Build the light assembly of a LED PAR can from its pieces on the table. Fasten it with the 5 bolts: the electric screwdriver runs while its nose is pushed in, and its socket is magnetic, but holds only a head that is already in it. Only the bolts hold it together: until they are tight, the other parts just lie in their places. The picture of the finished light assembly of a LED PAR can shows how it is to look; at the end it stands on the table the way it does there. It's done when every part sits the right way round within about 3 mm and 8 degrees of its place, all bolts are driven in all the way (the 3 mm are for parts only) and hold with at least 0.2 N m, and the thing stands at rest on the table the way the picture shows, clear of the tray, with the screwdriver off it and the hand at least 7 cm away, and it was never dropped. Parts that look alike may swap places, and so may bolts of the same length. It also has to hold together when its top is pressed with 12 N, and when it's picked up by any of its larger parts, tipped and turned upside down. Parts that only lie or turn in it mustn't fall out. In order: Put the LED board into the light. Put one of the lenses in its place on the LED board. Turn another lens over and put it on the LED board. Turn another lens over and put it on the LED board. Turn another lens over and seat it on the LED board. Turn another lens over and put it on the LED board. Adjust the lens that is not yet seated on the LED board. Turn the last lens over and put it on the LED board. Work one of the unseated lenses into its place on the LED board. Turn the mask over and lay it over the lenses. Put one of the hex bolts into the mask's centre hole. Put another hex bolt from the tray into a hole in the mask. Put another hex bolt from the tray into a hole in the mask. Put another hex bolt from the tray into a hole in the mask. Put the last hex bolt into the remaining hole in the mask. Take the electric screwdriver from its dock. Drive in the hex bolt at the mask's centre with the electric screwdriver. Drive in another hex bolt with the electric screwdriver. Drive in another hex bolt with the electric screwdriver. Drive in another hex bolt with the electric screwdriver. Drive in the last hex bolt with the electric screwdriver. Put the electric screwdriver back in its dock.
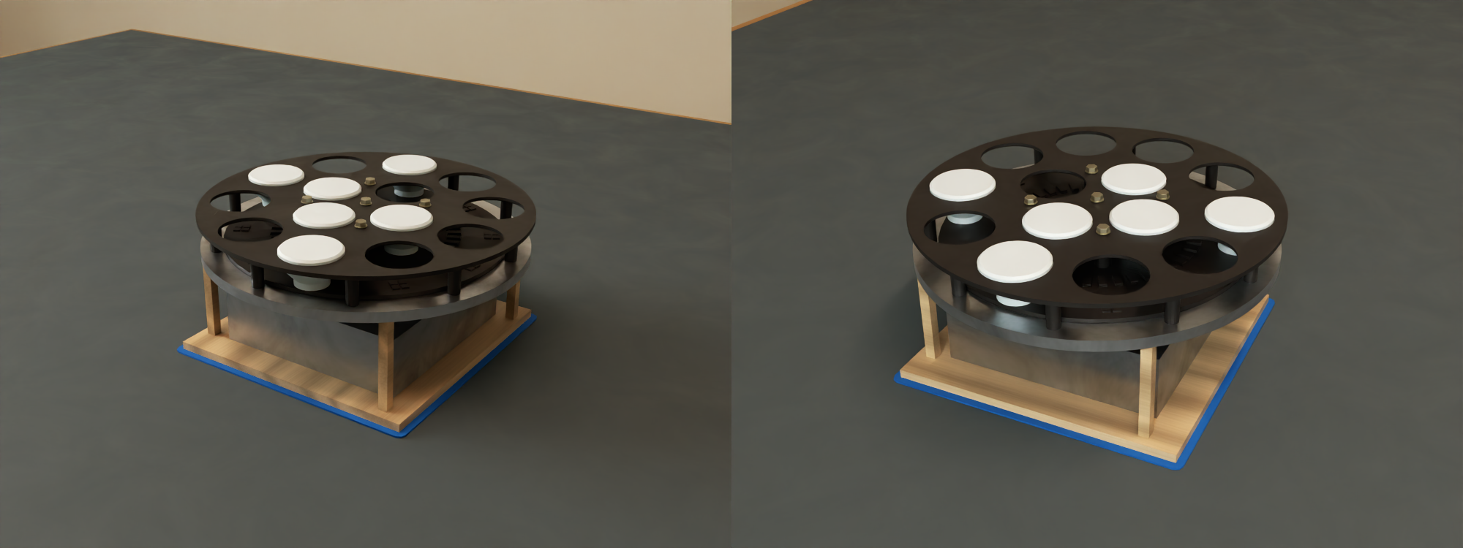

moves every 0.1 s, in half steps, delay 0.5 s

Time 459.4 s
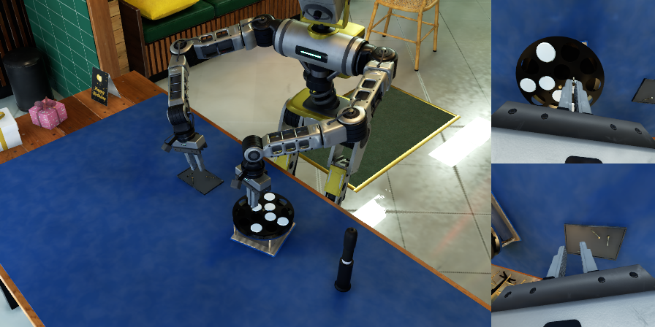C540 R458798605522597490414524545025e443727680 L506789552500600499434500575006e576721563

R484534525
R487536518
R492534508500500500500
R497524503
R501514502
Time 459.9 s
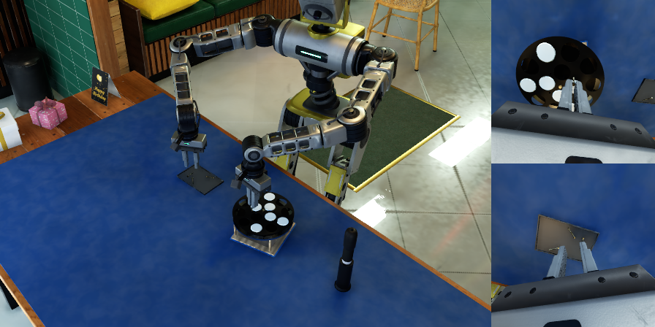C540 R451802614501600499402501520025e443725682 L506789552500600499434500575006e576721563

hold
hold
hold
hold
hold
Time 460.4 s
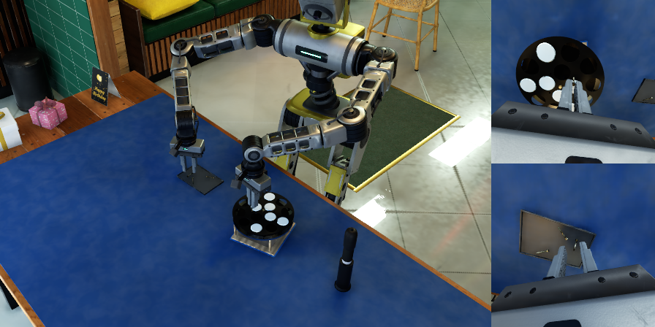C540 R449810618500600500402500519025e443728684 L506789552500600499434500575006e576721563

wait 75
L500500498
hold
L500502498
hold
L500502500
hold
L500502500
L500504500
L500504500
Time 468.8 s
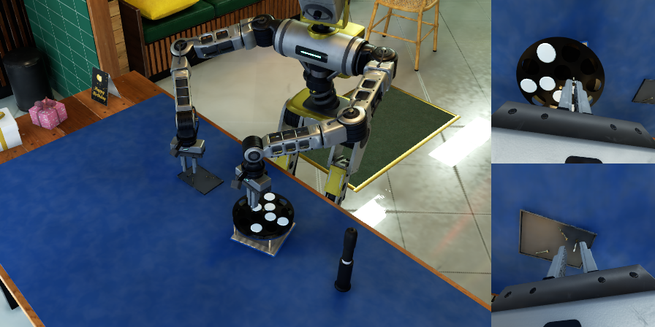C540 R449811618500600500402500519025e443728684 L506789552500600499433500575006e576721563

L500504500
L500506500
L498506500
L498506500
L498508500
L500510500
L500510500
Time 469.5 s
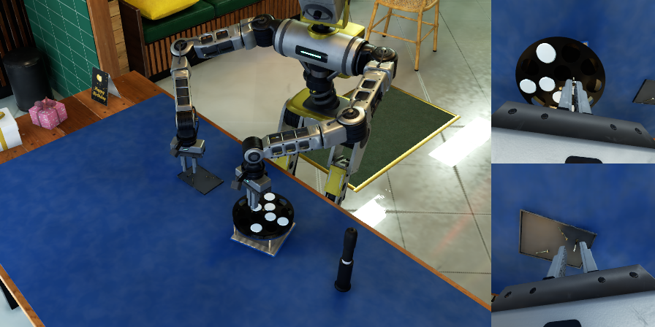C540 R449811618500600500402500519025e443728684 L506790552500600499433500575006e576721563

L500510500
L500508498
L500508498
L500506500
L498506500
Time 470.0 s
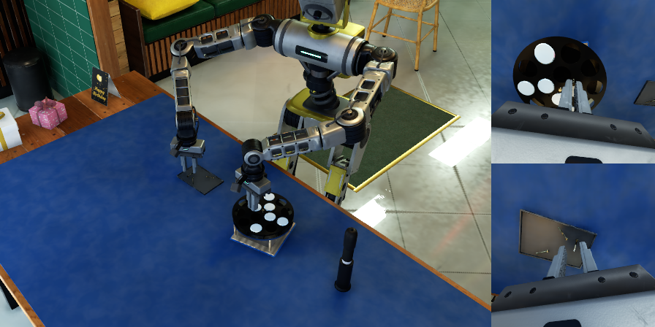C540 R449811618500600500402500519025e443728684 L505792552500600499434500575006e575722564

L498504501
L500500500
hold
L500500500
hold
